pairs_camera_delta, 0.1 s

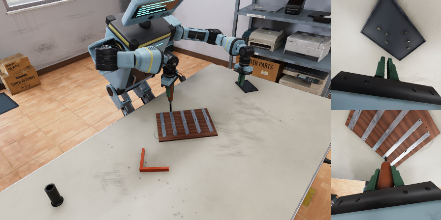R 27 -94 1294, 3 72 69, -46 63 -63, 31. L 501 -179 1576, -5 90 43, 65 36 -67, 8. Base. Camera 851, -5 -81 -59

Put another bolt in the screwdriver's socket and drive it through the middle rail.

R: position x=+0 y=-1 z=+0 grip=-31 | L: position x=+21 y=-5 z=+8 rotation rx=+1.9 ry=+16.7 rz=+6.7 grip=+1
